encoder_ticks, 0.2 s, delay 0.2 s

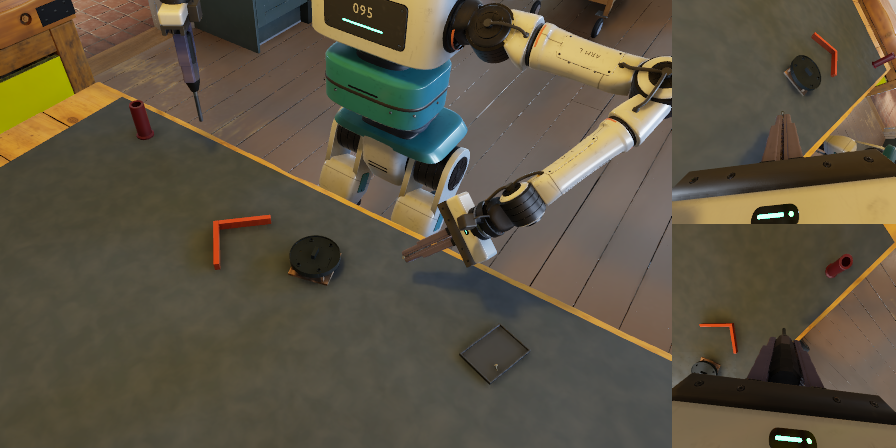R joints 109 71 -87 120 -74 105 104, 360 -314 283, 1 0 -100, -79 -61 -1, 32. L joints 43 93 -74 116 -54 38 -20, 359 286 84, 24 -64 -73, -32 -76 56, 2. Torso joints 355. Base. Camera 1030 609 930, -55 -42 -72, -61 79 0
3291,2854,1055,3413,1207,3238,3231,32,2538,3106,1205,3373,1431,2476,1817,2,355,0,0,2048

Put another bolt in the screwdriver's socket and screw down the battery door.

3314,2691,1045,3434,1255,3182,3225,0,2509,3063,1155,3405,1672,2368,1317,0,351,0,0,2048
